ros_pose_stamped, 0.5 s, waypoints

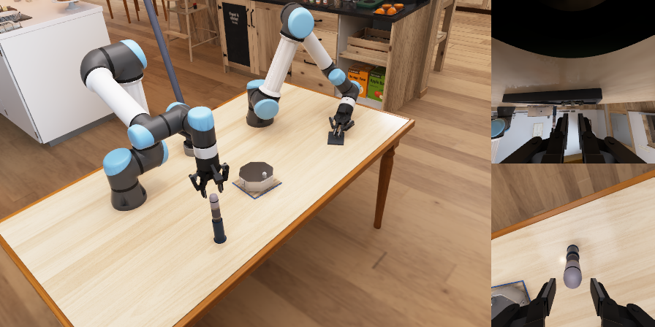R 534 -332 238, 0 0 -100, -34 -94 0, 50. L 492 510 40, 26 -86 -44, 96 28 1, 14. Camera 1403 -985 1093, -59 56 -58, 72 69 -8
right_pose: {position: {x: 0.5340, y: -0.3323, z: 0.2383}, orientation: {x: 0.985, y: -0.174, z: 0.001, w: 0.001}}
right_gripper: {position: 0.0499}
left_pose: {position: {x: 0.4920, y: 0.5103, z: 0.0397}, orientation: {x: 0.511, y: 0.679, z: -0.312, w: 0.425}}
left_gripper: {position: 0.0140}

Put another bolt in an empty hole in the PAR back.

right_pose: {position: {x: 0.5339, y: -0.3325, z: 0.2384}, orientation: {x: 0.985, y: -0.174, z: 0.001, w: 0.001}}
left_pose: {position: {x: 0.4924, y: 0.5063, z: 0.0220}, orientation: {x: 0.497, y: 0.687, z: -0.308, w: 0.432}}
